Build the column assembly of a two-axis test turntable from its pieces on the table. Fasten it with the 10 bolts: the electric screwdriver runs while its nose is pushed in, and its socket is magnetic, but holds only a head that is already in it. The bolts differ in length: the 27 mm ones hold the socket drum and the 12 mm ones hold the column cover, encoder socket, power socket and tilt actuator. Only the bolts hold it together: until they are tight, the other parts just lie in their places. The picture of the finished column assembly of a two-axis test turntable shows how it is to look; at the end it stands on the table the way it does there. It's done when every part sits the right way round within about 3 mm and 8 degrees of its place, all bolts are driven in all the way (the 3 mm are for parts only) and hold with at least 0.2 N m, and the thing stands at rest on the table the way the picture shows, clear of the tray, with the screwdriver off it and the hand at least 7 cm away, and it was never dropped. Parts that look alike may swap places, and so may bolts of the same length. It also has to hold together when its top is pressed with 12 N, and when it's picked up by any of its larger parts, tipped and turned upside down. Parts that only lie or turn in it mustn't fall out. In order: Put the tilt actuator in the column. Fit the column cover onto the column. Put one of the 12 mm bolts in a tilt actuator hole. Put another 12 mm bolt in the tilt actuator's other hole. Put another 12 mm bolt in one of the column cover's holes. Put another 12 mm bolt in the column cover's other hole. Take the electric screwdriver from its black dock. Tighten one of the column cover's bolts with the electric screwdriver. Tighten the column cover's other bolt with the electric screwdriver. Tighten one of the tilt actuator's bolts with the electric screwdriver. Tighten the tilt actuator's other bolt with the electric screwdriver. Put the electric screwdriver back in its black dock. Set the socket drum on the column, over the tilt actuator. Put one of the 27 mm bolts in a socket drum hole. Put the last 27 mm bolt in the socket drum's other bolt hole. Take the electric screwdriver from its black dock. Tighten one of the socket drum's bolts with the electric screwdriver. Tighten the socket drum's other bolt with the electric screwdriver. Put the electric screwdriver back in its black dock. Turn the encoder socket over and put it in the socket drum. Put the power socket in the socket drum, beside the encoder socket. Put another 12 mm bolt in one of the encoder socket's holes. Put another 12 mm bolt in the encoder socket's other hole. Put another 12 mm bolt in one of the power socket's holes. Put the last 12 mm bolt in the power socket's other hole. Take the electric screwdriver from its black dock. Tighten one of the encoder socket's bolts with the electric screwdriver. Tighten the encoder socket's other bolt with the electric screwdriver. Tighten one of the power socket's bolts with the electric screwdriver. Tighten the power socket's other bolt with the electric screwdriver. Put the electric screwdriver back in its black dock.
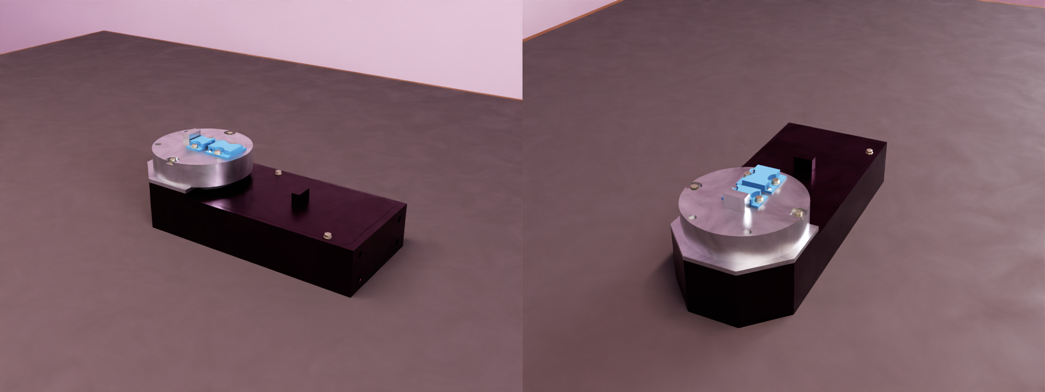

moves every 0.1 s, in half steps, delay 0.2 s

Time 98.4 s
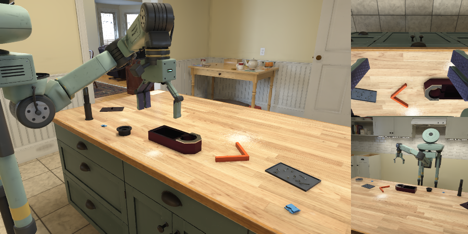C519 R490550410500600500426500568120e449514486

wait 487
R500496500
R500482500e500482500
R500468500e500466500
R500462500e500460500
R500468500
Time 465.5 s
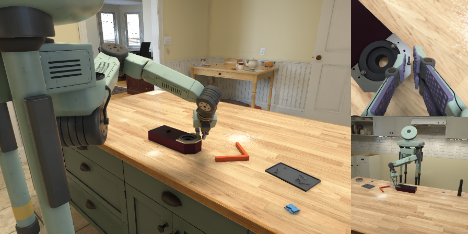C519 R527596483497574567600500505012e448518465

R499504496538500503500
R499504496538500503500
R501504494538500503500
R502504496540500502500
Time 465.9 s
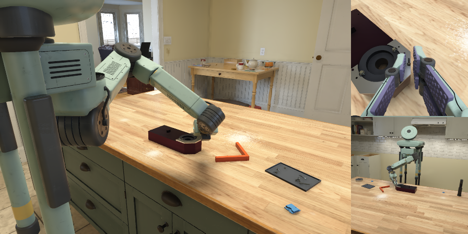C519 R527597483496553585600500505012e459519465

R502504496537500502500
R500504497528498501500
R499502498518498501500
hold
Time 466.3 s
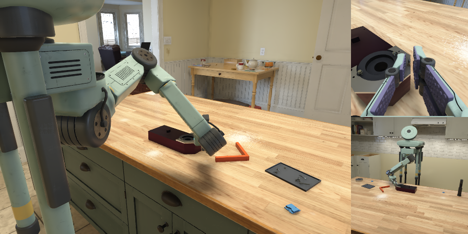C519 R527597482496527596600500504012e472524463

hold
hold
hold
R500500500501500502500
hold
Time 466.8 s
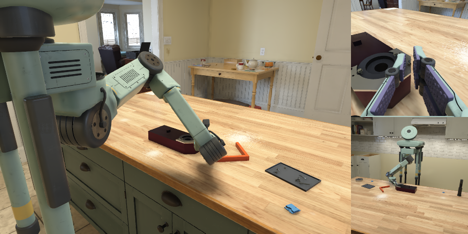C519 R527598481495520598600500505012e475527463

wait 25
R500502500
R499504498500502500500
R499506498499504498500
hold
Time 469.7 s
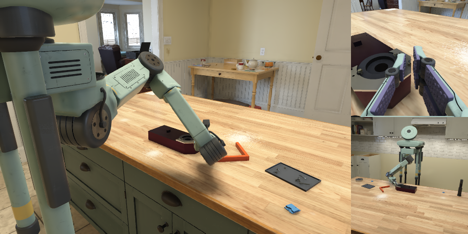C519 R527598481495519598600500505012e476527463

hold
R500500500500500500488
hold
hold
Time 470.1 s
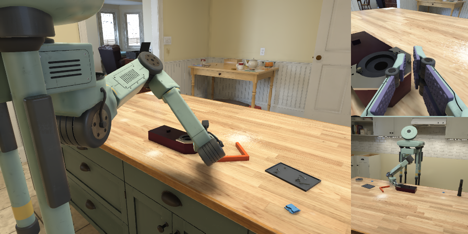C519 R527599481497519598600500503012e475527463

hold
hold
hold
hold
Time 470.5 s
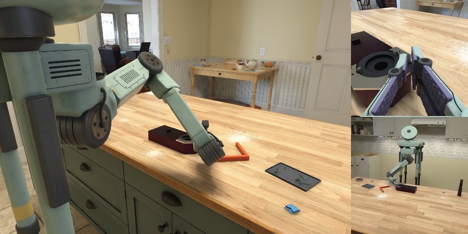C519 R527599481497519598600500503005e475527463

hold
hold
hold
hold
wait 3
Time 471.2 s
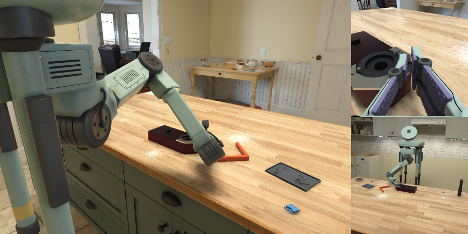C519 R527599481497519598600500503005e475527463

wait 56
R500490500
R499478498
R494470499493500501500
R484470502482498499500
R469474506466498499500
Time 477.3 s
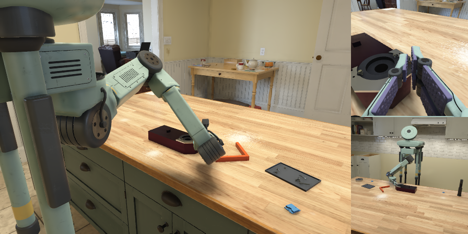C519 R527596481497520598600500503005e473524463

R461480508453496499500
R452484510442496497500
R449488510438496496500e349488502
R450492511437496494500e344534506
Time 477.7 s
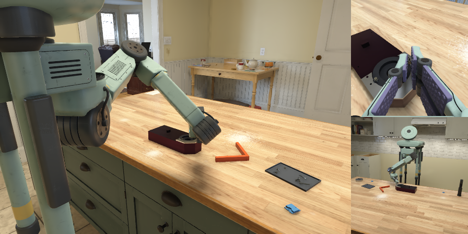C519 R520591482495546589600500506005e452513464

R451496516437496494500e360556501
R448496518435496495500
R446496519437496494500
R448498518438496493500
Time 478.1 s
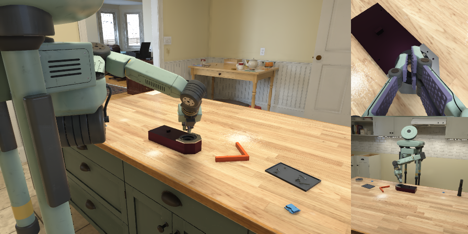C519 R509589485495581559600500508005e423521463

R450504517439496494500
R457512513448496495500e465530492
R465518510458496495500
R475522507471498495500
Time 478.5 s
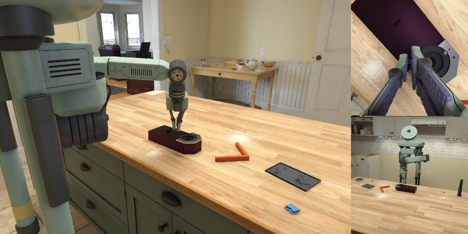C519 R499589488498598519599500511005e410528460

R487522503486500498500
R496520501496500501500
R500514500
R500508500
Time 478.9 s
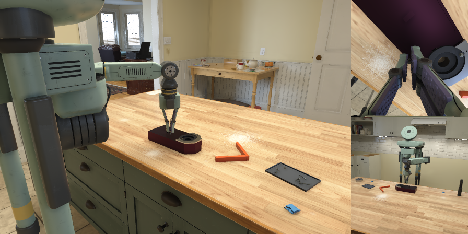C519 R494593489500600500599500512005e408532460

hold
hold
hold
hold
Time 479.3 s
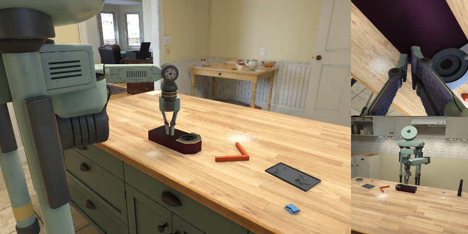C519 R494595489500600501599500512005e408533460

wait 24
R500502500
R501504502
R503508500
R503508500
R502508499
R500506500
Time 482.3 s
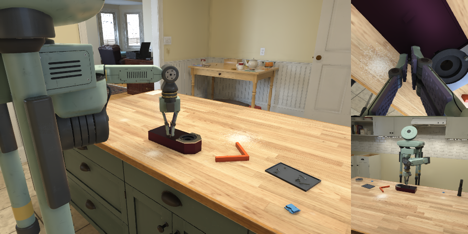C519 R494596489500600501599500512005e408533461

R500506500
hold
R500504500
hold
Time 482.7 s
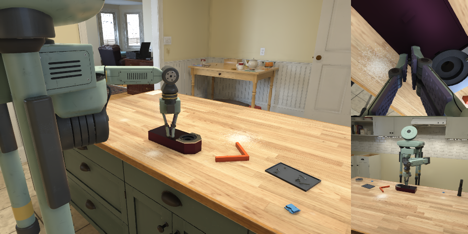C519 R494597489500600501599500512005e408534461

hold
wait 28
R500502500
R500504500
R500504500500500500514
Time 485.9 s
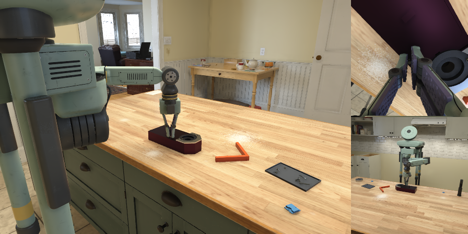C519 R494598489500600501599500512005e408534461

R500502500500500500509
hold
hold
R500498500
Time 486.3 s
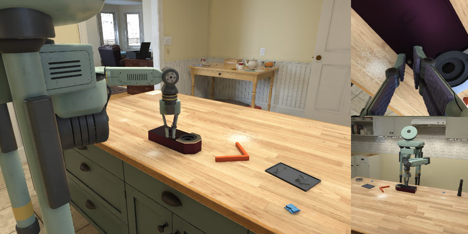C519 R494598489500600501599500512016e408534461

R500492500
R500484500
R503478500
R513474494500502500525
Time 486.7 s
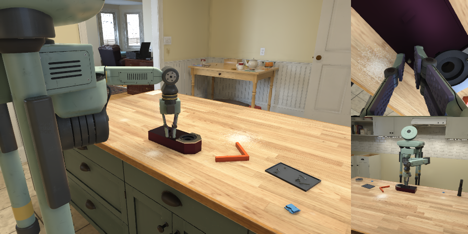C519 R494597489500600501599500512015e408534461

R530474486498506501500
R548474477498510501500
R566472471500512500500
R580470462500516500500
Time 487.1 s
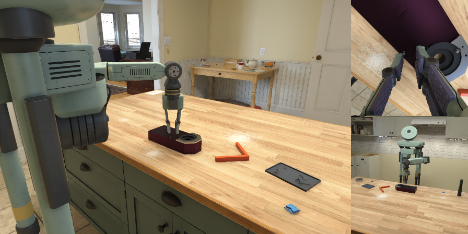C519 R500591487499600500600501509029e413531462

R584472462500516500500
R591474457500518500500
R589478455500518500500
R591482454499518498500
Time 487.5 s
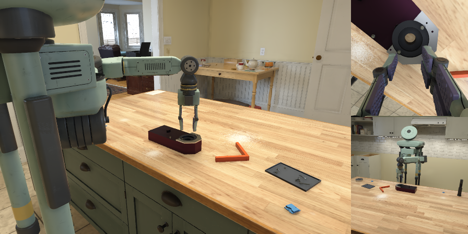C519 R518585479499600500600501497040e428527466

R592488455500518497500
R592492458502518499500
R593494457500518500500
R593498457500518500500
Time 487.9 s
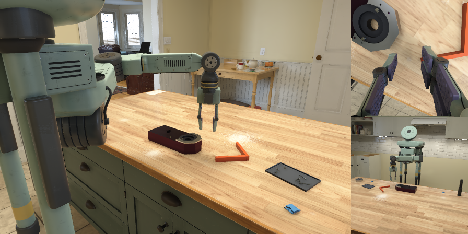C519 R537582469500600500599500484040e447525467

R595500456499518498500
R595504456500520497500
R596508457500518497500e592516481
R593516457502518499500
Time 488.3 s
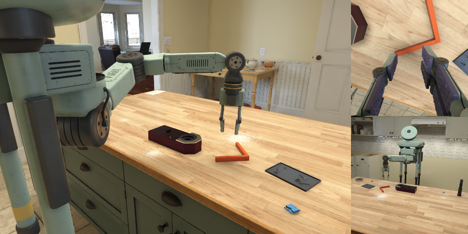C519 R557582460499600500596501471040e467526465

R591524457502518499500
R588532456502518499500
R586538457500518497500
R583542460500516497500
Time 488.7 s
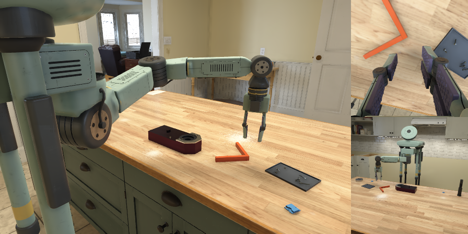C519 R576587451499600500591501459040e486530459

R576544463502514499500
R566542468502514499500
R557540475502512499500
R540532483500508497500
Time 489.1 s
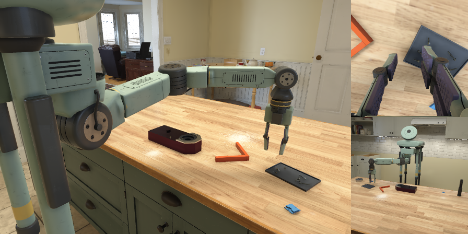C519 R590594444499600500586501450040e499534452

R524522491
R512516496502502499500
R504512499500502500500
R502508499
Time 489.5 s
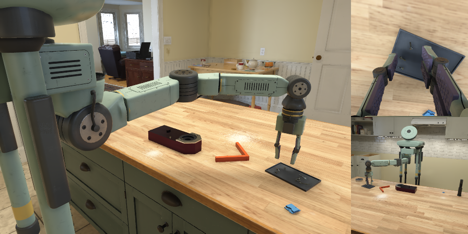C519 R598600441500600500584500445040e507538445

R500504500
hold
hold
hold
hold
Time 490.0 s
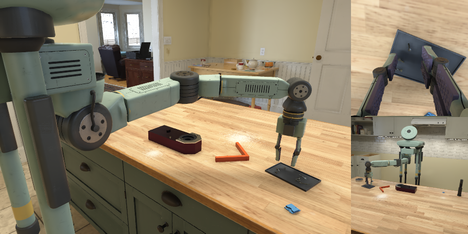C519 R598602440500600500583500445040e508539445

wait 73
R500500500500500500471
R500504500
R500512500
R500518500500498500500
R500520500
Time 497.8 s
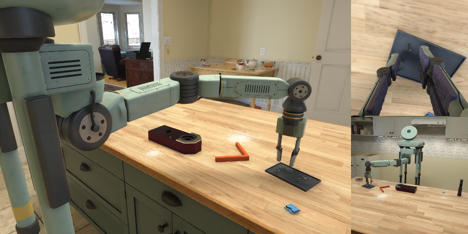C519 R598603440500600500583500445022e508540445

R500518500500498500500
R500518500
R499516498
R499516498
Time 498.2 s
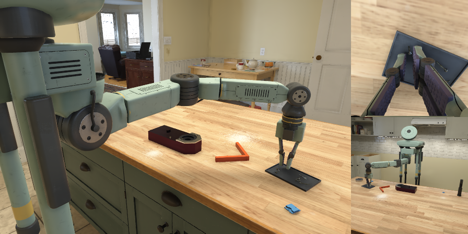C519 R598607440500600500584500446011e508541445

R500514500
R500512500
R500508500
hold
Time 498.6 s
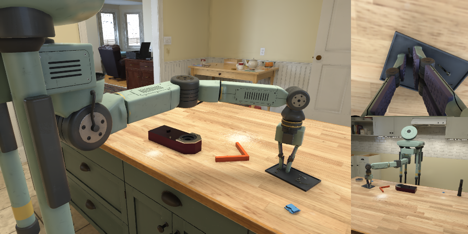C519 R598610440500600500584500446011e508543445

R500504500500498500489
hold
R500504500500500500500
R500498500
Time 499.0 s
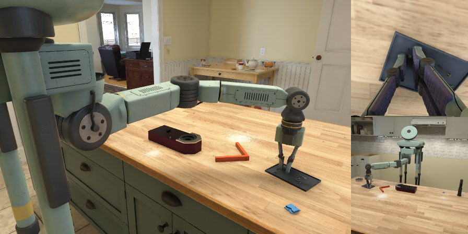C519 R598610440500600500584500446007e508543445

hold
hold
R498504501
hold
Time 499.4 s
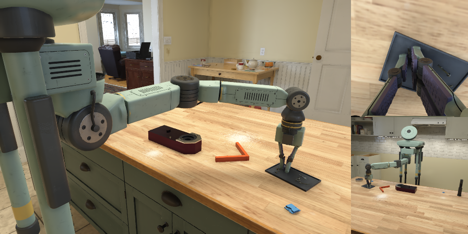C519 R598610440500600500584500446006e508543445

hold
R500502500
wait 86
R498494501
R492482503
R483464508500498500500
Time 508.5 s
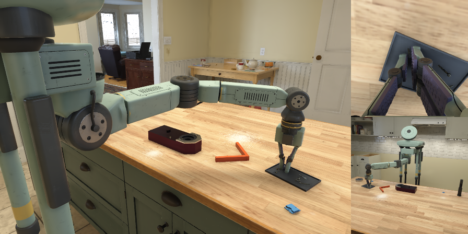C519 R598610440500600500584500446006e508543445

R472450517500494500500
R459442525500492500500
R445434533500490500500
R436434538498488501500
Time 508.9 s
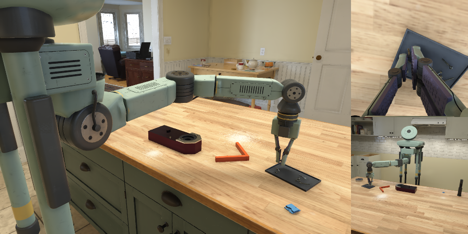C519 R592600443500600501586500449006e502537450

R431434544498488501500
R425446547498486501500
R417458553498486501500
R412470554498484501500
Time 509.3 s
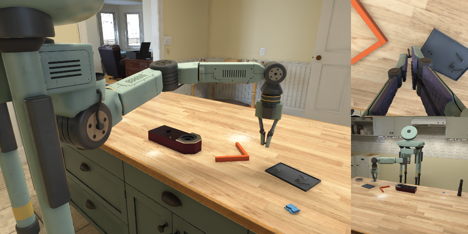C519 R580588451501600501590500456006e491531456

R407482556500484503500e411492532
R407492556500484503500
R408502557498484501500
R411510555498484501500
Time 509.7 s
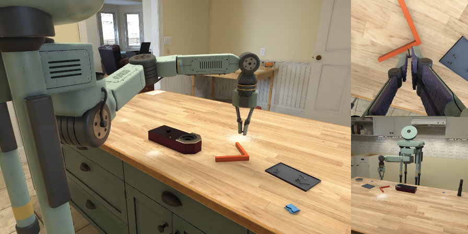C519 R559583464500600501595500468006e468527465

R412518554498484501500
R411524552501484502500
R414528550500484500500
R428530544500488500500
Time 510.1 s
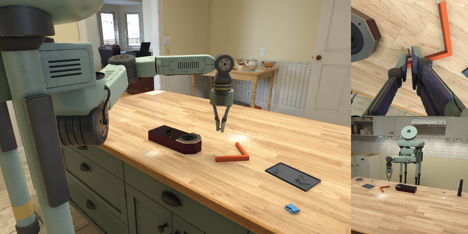C519 R540586475500600500598500479006e450528468

R446532535498490501500
R463530524500492503500
R479522512
R491514505
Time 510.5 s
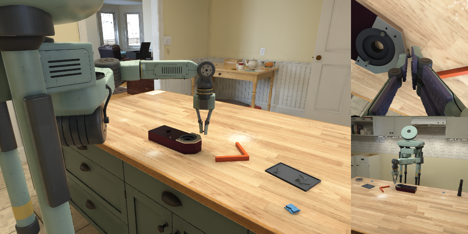C519 R528592482500600500599500487006e439530468

R497512502
R498508501
R500504500
hold
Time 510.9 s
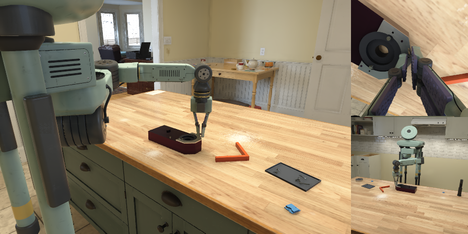C519 R526595483500600500599500487006e437532468

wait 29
R500502500
R499506498
R499510498
R499510498
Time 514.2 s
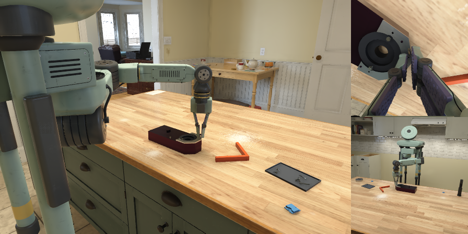C519 R526596483500600500599500487006e437532468

R499508498
hold
R500500500500500500515
R501500502500500500506
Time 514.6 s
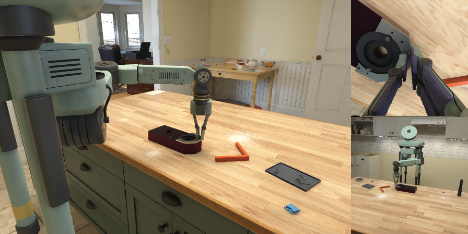C519 R526597483500600500599500487006e437533468

hold
R500500500
R500498500504496499500
R502496506513486497500
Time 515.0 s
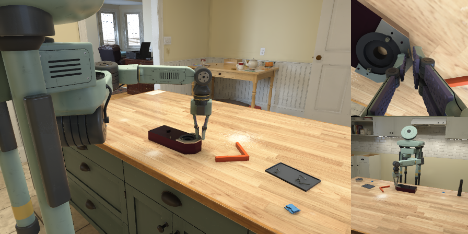C519 R526597483500600500599500487012e437533469

R501494512522478498500
R501496514523476500500e500486497
R500498510526482500500
R501500502531490501500
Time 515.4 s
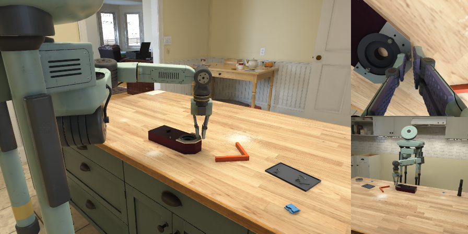C519 R526596485500599513600500500012e437530468

R502498496537496502500
R501498494540500502500
R501500494540500502500
R499500493540500502500
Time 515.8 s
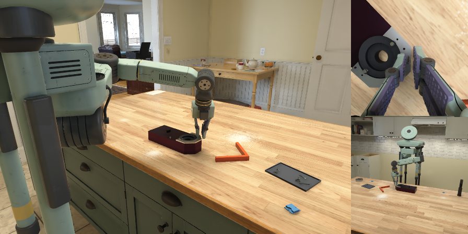C519 R527596485498593537600500505012e438524467

R501500494538500503500
R501502494538500503500
R501502494538500503500
R499502493540500502500
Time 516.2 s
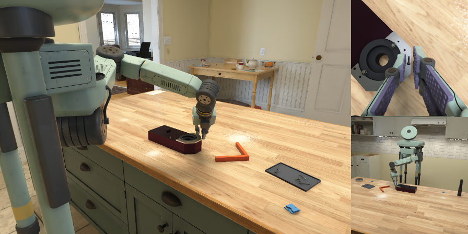C519 R527596484497581559600500505012e443521466

R499502496538500500500
R500502497538500503500
R500502497538500503500
R502504496540500502500
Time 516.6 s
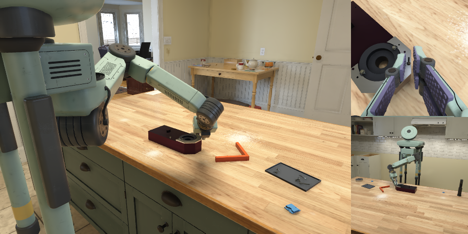C519 R527597483496559581600500505012e455519465

R499504496538500503500
R500506497538500503500
R500506497537500502500
R500504497528498501500
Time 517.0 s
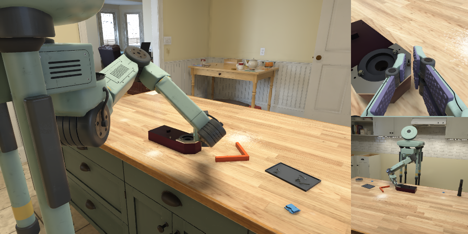C519 R527597482496534594600500505012e468524464

R500502497518498501500e537512492
R499500498508500501500
hold
hold
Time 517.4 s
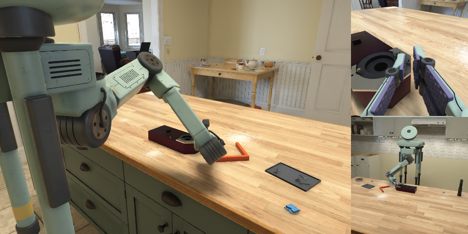C519 R527598482495519598600500505012e475527463

hold
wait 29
R500502500
R500504500
R500506500
